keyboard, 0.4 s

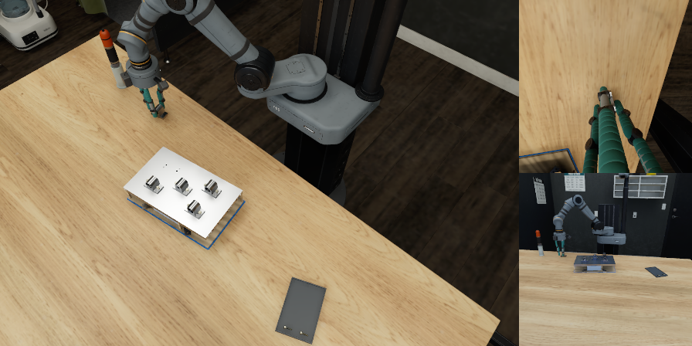R -361 1051 990, 0 100 0, -5 0 100, 34. Base. Camera 1080, 0 83 56, 100 0 0

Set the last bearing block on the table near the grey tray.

> d5 r51 s8 i1 q4 j4 x11
